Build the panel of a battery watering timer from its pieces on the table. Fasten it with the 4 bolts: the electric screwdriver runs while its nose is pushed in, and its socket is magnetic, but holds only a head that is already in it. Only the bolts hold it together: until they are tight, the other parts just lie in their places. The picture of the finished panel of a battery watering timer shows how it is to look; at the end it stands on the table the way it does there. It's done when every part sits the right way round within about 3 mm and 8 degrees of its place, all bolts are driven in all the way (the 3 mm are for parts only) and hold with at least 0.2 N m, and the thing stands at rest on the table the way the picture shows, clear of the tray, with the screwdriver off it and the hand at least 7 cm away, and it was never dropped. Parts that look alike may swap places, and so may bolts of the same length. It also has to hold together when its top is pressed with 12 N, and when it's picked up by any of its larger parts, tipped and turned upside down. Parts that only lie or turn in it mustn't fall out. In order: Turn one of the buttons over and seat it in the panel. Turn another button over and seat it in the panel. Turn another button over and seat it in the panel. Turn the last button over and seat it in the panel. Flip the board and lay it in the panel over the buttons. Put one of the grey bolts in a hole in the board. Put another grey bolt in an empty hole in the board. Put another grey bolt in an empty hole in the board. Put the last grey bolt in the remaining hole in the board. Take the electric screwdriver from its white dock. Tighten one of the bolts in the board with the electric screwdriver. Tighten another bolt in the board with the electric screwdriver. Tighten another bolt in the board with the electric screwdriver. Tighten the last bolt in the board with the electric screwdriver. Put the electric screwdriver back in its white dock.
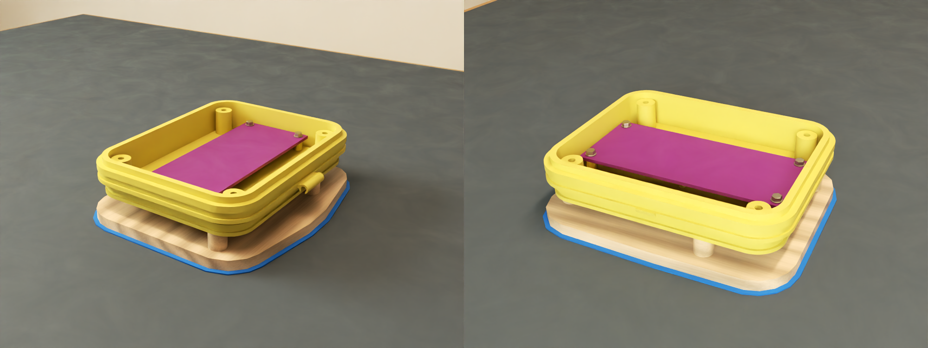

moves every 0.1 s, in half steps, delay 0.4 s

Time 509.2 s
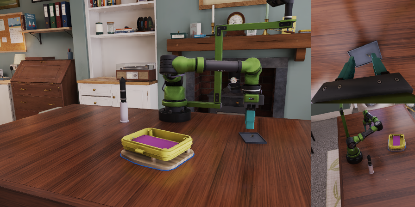C512 R590573485500600500534500594050e513513494

R503492505500508500500
R502494502500506500500
hold
hold
R500500500
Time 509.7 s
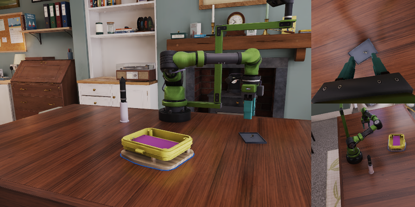C512 R591566488500600500552500586050e513510495

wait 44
R500500500500502500497
R502502500500510500500
R502506500500518500500
R504508503500526500500e503514495
R504510503498534500497
R504510503498536502500
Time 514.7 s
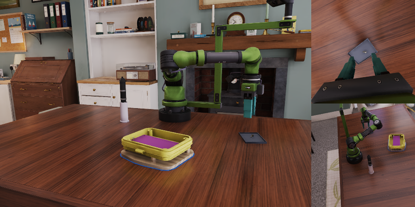C512 R591565489500600500555500584050e514510495

R506510501500536502497
R506508501500536500500e507516495
R506508501498536500497
R504510501498536500500
R502510500500536500497
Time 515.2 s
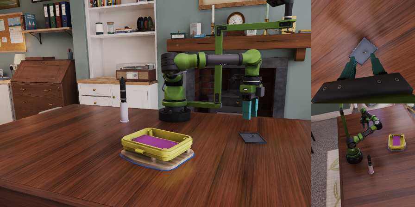C512 R592568489499600499576501564041e515512494

R502510500500536500500
R504510501498536500497e505516495
R506510501498536500500
R506508501498536500497
R506510501500536500500
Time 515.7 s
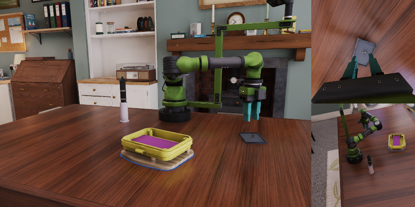C512 R593570489499600499594502534035e516516493

R506510501500534500497
R504508501498534500500e507516497
R504508501498536500497
R504510501498536500500
R504510501498536500497
